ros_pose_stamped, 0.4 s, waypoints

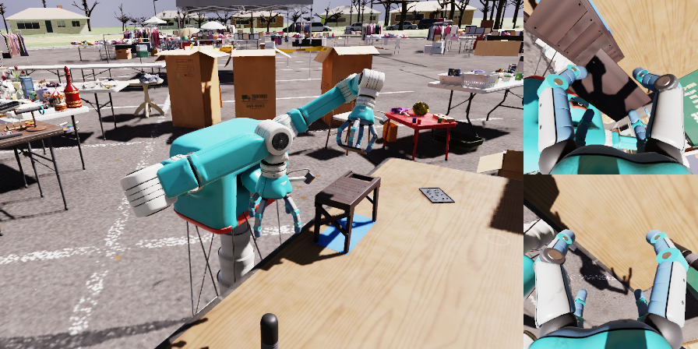R 385 -291 279, -1 1 -100, -1 -100 -1, 120, tips 0 -67 123, 67 0 123, 0 66 123, -67 0 123. L 403 155 355, -3 -41 -91, 99 11 -8, 81, tips 0 47 124, 50 0 123, 0 -47 123, -50 0 123. Base. Camera 825 -938 722, -55 75 -38, 81 58 -2
right_pose: {position: {x: 0.3847, y: -0.2906, z: 0.2789}, orientation: {x: -1.000, y: 0.003, z: 0.004, w: 0.003}}
right_gripper: {position: 0.1198}
right_thumb: {thumb_x: 0.0000, thumb_y: -0.0671, thumb_z: 0.1235}
right_index: {index_x: 0.0666, index_y: 0.0000, index_z: 0.1232}
right_middle: {middle_x: 0.0000, middle_y: 0.0662, middle_z: 0.1234}
right_ring: {ring_x: -0.0666, ring_y: 0.0000, ring_z: 0.1230}
left_pose: {position: {x: 0.4033, y: 0.1548, z: 0.3548}, orientation: {x: 0.646, y: 0.733, z: -0.169, w: 0.129}}
left_gripper: {position: 0.0808}
left_thumb: {thumb_x: 0.0000, thumb_y: 0.0471, thumb_z: 0.1235}
left_index: {index_x: 0.0497, index_y: 0.0000, index_z: 0.1233}
left_middle: {middle_x: 0.0000, middle_y: -0.0471, middle_z: 0.1234}
left_ring: {ring_x: -0.0497, ring_y: 0.0000, ring_z: 0.1234}
base: {forward: 0.0000, left: 0.0000, turn_left: 0.000}

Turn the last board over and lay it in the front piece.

right_pose: {position: {x: 0.3845, y: -0.2905, z: 0.2791}, orientation: {x: -1.000, y: 0.003, z: 0.004, w: 0.003}}
right_gripper: {position: 0.1200}
right_thumb: {thumb_x: 0.0000, thumb_y: -0.0664, thumb_z: 0.1234}
right_index: {index_x: 0.0670, index_y: 0.0000, index_z: 0.1230}
right_middle: {middle_x: 0.0000, middle_y: 0.0658, middle_z: 0.1232}
right_ring: {ring_x: -0.0659, ring_y: 0.0000, ring_z: 0.1238}
left_pose: {position: {x: 0.3984, y: 0.1919, z: 0.3268}, orientation: {x: 0.797, y: 0.593, z: -0.079, w: 0.086}}
left_gripper: {position: 0.0803}
left_thumb: {thumb_x: 0.0000, thumb_y: 0.0470, thumb_z: 0.1235}
left_index: {index_x: 0.0097, index_y: 0.0000, index_z: 0.1121}
left_middle: {middle_x: 0.0000, middle_y: -0.0467, middle_z: 0.1234}
left_ring: {ring_x: -0.0098, ring_y: 0.0000, ring_z: 0.1124}
base: {forward: 0.0001, left: 0.0000, turn_left: 0.000}
